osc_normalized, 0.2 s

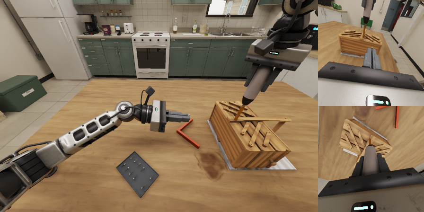R 463 -303 310, 10 -9 -99, 71 71 0, 36. L 417 -85 204, 0 -99 -12, -100 0 0, 2. Base. Camera 125 2 487, 78 2 -62, 2 -100 0

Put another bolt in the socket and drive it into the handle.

[0.000, -0.001, 0.022, 0.000, 0.000, 0.000, 0.53, 0.000, 0.000, 0.000, 0.000, 0.000, 0.000, 0.99, 0.000, 0.000, 0.000]
